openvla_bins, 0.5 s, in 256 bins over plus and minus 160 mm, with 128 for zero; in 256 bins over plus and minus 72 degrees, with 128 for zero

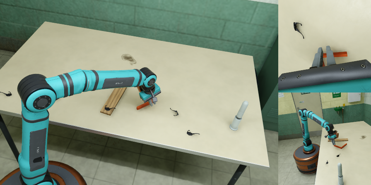R 77 61 1523, 18 61 77, -83 52 -22, 12. Base. Camera 1199, 5 -71 -71

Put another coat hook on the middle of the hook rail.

208 134 131 134 146 137 27 128 128 128
